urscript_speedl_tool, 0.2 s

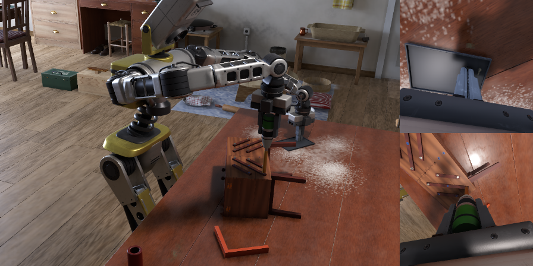R 223 584 1309, 0 100 -1, 86 0 -51, 37. L 460 869 1883, 0 100 0, 88 0 48, 2. Base. Camera 885, 1 41 91, 100 -2 0

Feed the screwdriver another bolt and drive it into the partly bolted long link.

speedl(in_tool([0.000, 0.001, 0.014, 0.00, 0.00, 0.00]), a=5) # right
rq_move(255) # right
speedl(in_tool([-0.006, -0.009, -0.049, 0.00, 0.00, 0.08]), a=5) # left
rq_move(255) # left
set_base([0.000, 0.000, 0.00])
